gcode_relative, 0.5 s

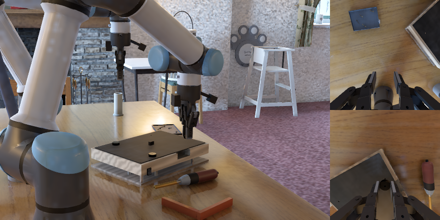R 504 -27 116, 0 0 -100, 0 -100 0, 23. L 370 328 252, -1 0 -100, -26 -97 0, 40. Camera -56 -1439 525, 32 92 -22, 95 -32 2

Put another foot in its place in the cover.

T1 G91 G1 X-0.5 Y-0.8 Z-22.6 A0.0 B0.0 C0.0 S0.3
